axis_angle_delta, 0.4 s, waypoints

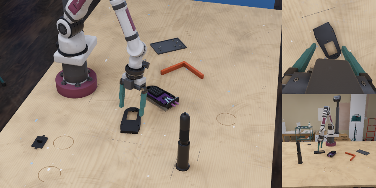R 284 -157 61, -5 -16 -99, -94 34 0, 80. Camera 686 -1460 1160, -21 77 -60, 96 26 -1

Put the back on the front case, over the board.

position: -0.3 1.5 0.0; rotation: 0.29 -0.04 0.96 24.9
